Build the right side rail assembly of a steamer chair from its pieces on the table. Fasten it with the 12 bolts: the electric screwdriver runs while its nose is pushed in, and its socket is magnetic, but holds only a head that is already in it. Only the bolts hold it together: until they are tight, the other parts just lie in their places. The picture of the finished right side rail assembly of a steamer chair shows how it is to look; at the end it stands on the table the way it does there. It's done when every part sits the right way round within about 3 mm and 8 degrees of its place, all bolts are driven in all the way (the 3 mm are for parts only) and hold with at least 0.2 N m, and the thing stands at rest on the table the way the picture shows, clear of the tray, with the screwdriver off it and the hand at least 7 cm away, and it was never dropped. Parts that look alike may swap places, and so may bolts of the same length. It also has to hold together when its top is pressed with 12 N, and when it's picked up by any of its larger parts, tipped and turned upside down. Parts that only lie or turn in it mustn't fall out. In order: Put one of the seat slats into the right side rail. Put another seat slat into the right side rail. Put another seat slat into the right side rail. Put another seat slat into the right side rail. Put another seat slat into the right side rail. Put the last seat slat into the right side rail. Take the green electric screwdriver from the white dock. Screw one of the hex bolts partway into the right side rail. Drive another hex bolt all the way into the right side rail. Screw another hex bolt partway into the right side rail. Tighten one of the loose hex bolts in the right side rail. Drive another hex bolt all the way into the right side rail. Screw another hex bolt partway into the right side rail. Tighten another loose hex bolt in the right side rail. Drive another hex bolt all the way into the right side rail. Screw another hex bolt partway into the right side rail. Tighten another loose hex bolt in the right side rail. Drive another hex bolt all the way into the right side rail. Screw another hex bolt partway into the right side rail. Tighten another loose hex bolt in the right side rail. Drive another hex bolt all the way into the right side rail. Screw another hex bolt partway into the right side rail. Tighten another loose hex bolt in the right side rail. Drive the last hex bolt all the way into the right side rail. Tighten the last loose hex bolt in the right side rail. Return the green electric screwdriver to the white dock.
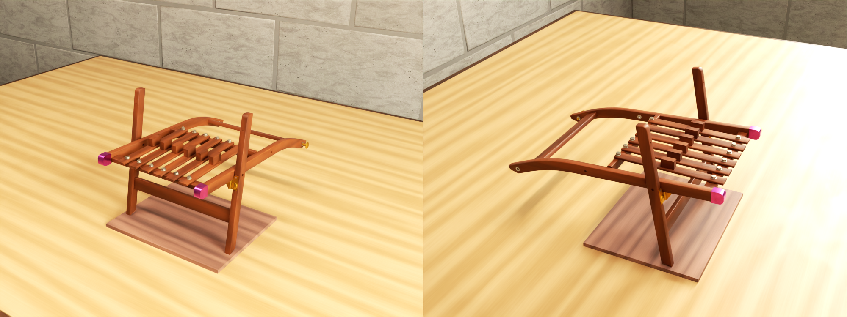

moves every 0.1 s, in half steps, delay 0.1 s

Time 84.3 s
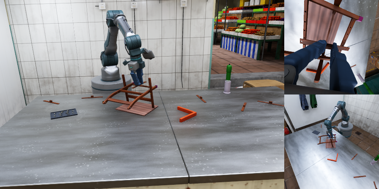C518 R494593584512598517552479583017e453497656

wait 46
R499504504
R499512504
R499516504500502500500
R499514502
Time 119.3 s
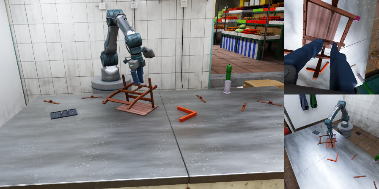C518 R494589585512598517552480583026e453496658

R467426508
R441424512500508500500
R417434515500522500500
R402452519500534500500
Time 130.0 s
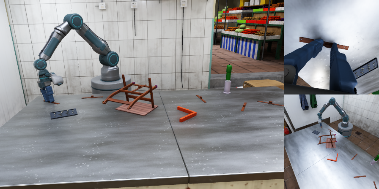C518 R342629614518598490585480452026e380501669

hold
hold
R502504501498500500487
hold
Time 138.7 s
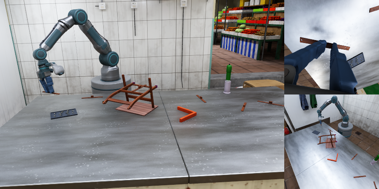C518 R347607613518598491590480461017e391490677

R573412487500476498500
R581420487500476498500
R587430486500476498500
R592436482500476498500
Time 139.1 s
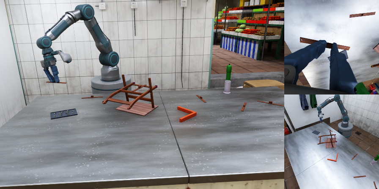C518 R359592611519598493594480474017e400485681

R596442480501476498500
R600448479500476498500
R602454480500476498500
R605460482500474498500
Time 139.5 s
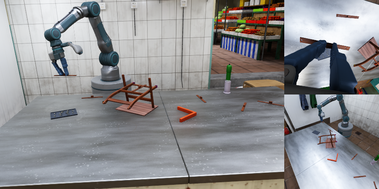C518 R381579606520598497598480492017e412480685

R604464480500474498500
R606468479500474498500
R608472479500476498500
R612476478500476498500
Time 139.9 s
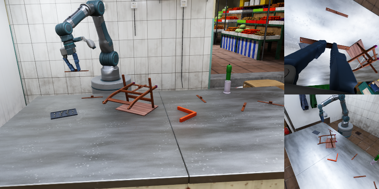C518 R402572601520598501597480510017e419479686

R611480476500476498500
R610482478500474498500
R610486478500474498500
R610490478500474498500
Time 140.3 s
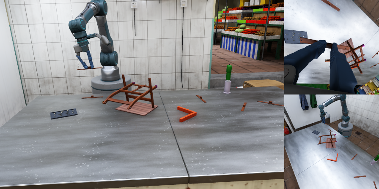C518 R424569597520598505594480527017e425479683

R609494476500476498500
R610498478500476498500
R608502479500474498500
R608504479500474498500
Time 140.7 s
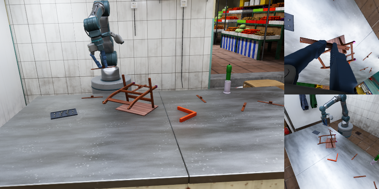C518 R446568592519598509588480543017e432481678

R608508479500474498500
R606514479500474498500
R606520479500474498500
R604524478500472498500
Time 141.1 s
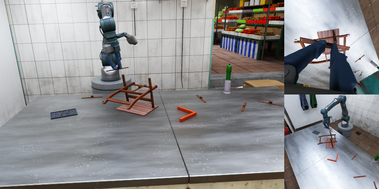C518 R465570588517598512580479557017e438485671

R602530478500472498500
R598538481500472498500
R587546484500474498500
R573552487498474499500
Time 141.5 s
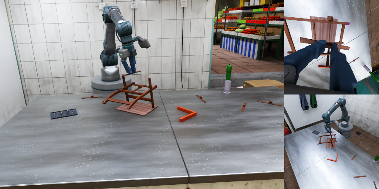C518 R489578582514598516565479573017e451494659

R551554490498478499500
R530554497500482498500
R514546499500488498500
R504536501
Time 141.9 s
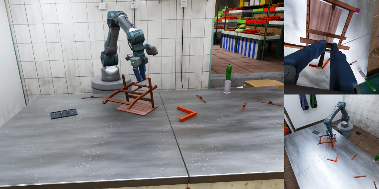C518 R499589581512598517553479582017e456500654

R499522502
hold
R497500503
hold
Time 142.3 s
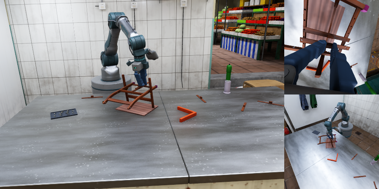C518 R499593581512598517552479583017e456501653

hold
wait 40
R499504502498500500500
R499512502
R499516504
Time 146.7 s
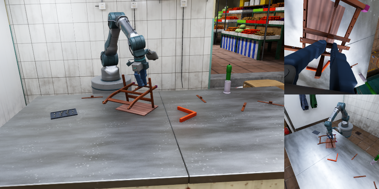C518 R499595581512598516552480583017e456501653

R497514503
R497508503
R499506502
hold
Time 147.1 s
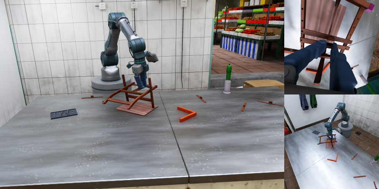C518 R499597581512598516552480583017e457501653

hold
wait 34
R496498501
R496500501
R496502501
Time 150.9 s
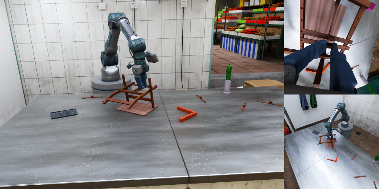C518 R499598581512598516552480583017e457501653

hold
hold
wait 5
R499500502498500500515
R499500502498500500506
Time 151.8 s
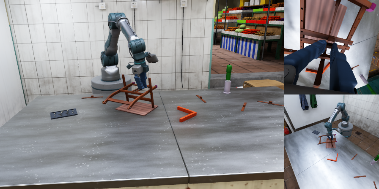C518 R499598581512598516552480583017e457501653

hold
hold
hold
R499500502502500500500
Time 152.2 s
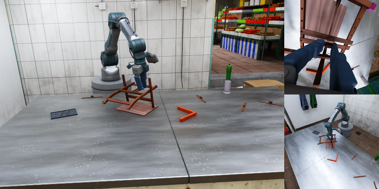C518 R499598581511598516552481583022e457501653

R499500502502500500504
R499498502
R499494502
R499488502
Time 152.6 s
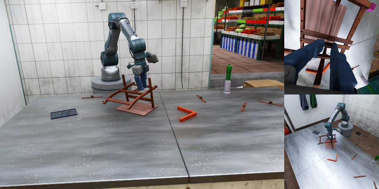C518 R499598581511598516552480583026e457501653

R499484504
R499476504
R499474504
R499476502
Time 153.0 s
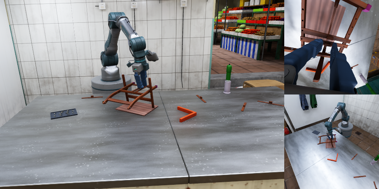C518 R499594581511598516552480583026e456500654

R499478502
R499482502
hold
hold
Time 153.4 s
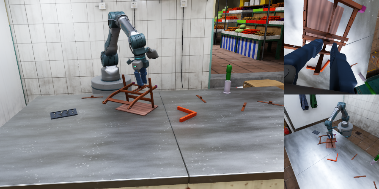C518 R499591581511598516552480583026e456500655

hold
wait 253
R495490503
R488474509500502500500
R473454517500506500500
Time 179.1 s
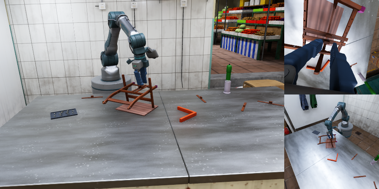C518 R498590582511598517553480583026e456499656

R455438527500510498500
R439432537500514498500
R428432544500518498500
R421440547502520500500
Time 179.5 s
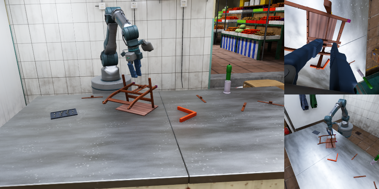C518 R487577588514598515560480577026e448489666

R413450551502520500500
R410460554502522500500
R408468556502522500500
R409478558502522500500
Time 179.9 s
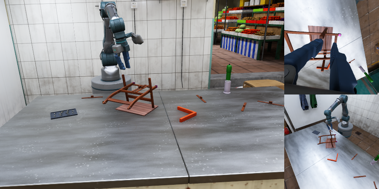C518 R472570597517598513570479568026e440483676

R407488559502524500500
R405496559500524500500
R405504559500524502500
R407512559500524502500
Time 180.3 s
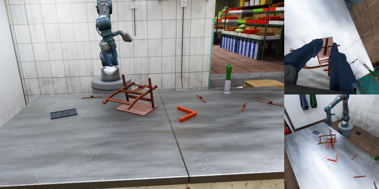C518 R451568610520597510581478554026e431476694

R409524558502524501500
R408534556502524501500
R412542554503524503500
R415550551501524504500
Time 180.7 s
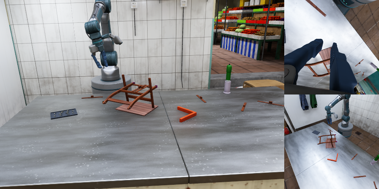C518 R433575622522597507589477539026e428474704

R421562547501522504500
R426572544501522504500
R437582539501520504500
R447588535501518504500
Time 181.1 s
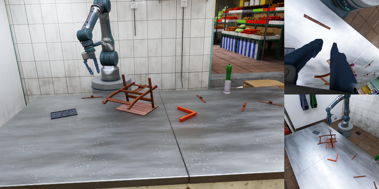C518 R418589630522598504594478525026e426474704

R457594527501516504500
R466596520501514504500
R477590516501512504500
R484580512500510502500
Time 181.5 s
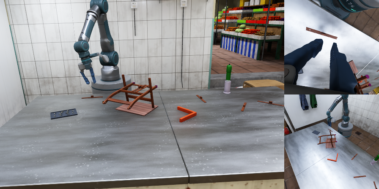C518 R411606635521598503596479516026e422476697

R491566506500508502500
R497554503
R501540504
R501528504
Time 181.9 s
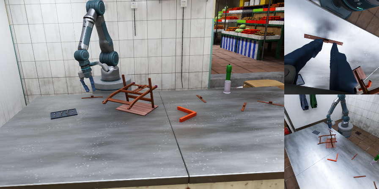C518 R410620636520598503597479511026e417479685

hold
R500502502
hold
hold
hold
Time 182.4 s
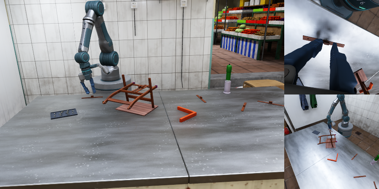C518 R409622636520598503597480511026e416480684

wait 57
R500500502
R502508501500502500500
R502516501
R502522501500502500500
R500522502498502500500
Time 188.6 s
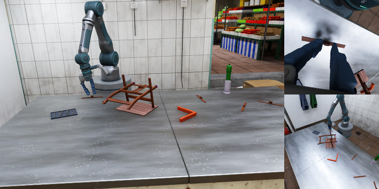C518 R410625636520598503597480510026e415481681

R500522502
R500518502
R500514502
R500508502
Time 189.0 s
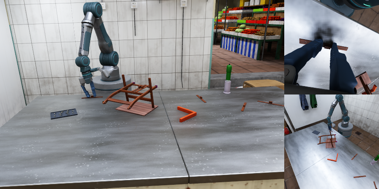C518 R409629636520598502597480510026e414483677

hold
hold
hold
R500502502500500498486
hold
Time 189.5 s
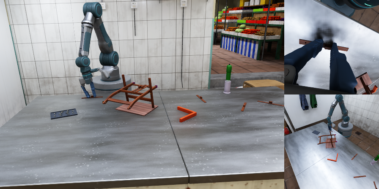C518 R409629636520598501598480510025e414483677

hold
R502500501
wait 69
R502498501
R502482501500502500500
R502460501
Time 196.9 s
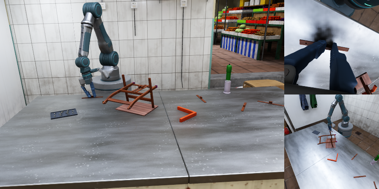C518 R409629636520598502597479510017e414483678

R504430499502506501500
R507410496504512501500
R514398491505518503500
R522394487507520503500
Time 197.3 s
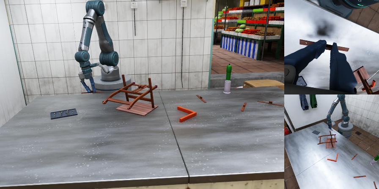C518 R410615635520598502598480503017e420477692

R531394482507524503500
R538396477507526503500
R545402473507528503500
R552406467509532502500
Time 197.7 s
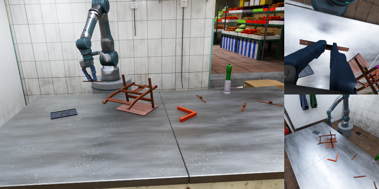C518 R416594631517598503597483485017e426474704

R559412462507536504500
R566418456507538504500
R573426454508540506500
R576432449506542507500
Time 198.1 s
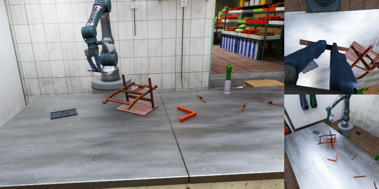C518 R428577623514599504591489460017e429474706

R580440446504544507500
R584448445504546507500
R585458443502548508500
R589468440502550508500
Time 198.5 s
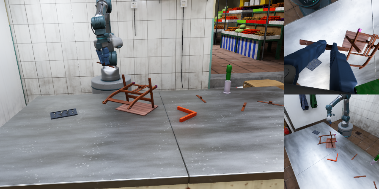C518 R444566612509600504575496433017e432475699

R591476442500552508500
R591482442498552509500
R591490440494554510500
R590498438492556508500
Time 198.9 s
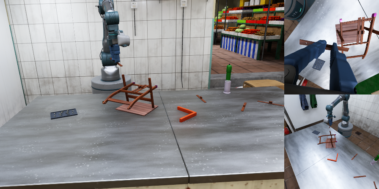C518 R463561599503600502546501411017e438479686

R590508438492556508500
R589516440489558507500
R587532443487560505500
R584542445484560504500
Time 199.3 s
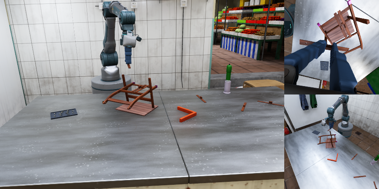C518 R481564586496600497507497400017e449485674

R574556450482558504500
R566566456482556502500
R550574468484550500500
R534574478485542497500
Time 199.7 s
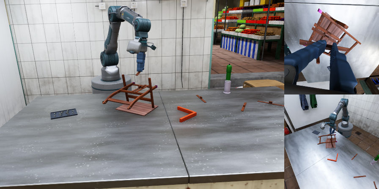C518 R495574577491599490471487405017e457491666

R518568488487532497500
R507560494489522498500
R502544500493512497500
R499534502
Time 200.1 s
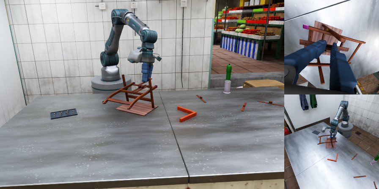C518 R500590574488598483448479417017e462496662

R499518502
R499506502500500500500
hold
hold
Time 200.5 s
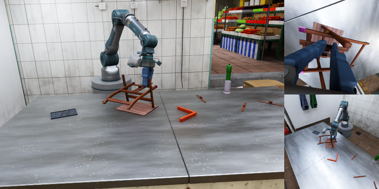C518 R501594574489598483447479418017e463496662

hold
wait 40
R496504501
R494510499502500501500
R494514499
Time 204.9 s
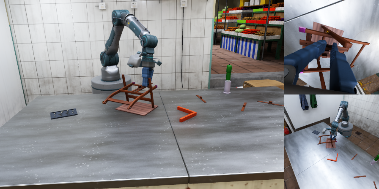C518 R500595574488598483447480417017e463497661

R496512501
R497510503
R499506502
R498502500
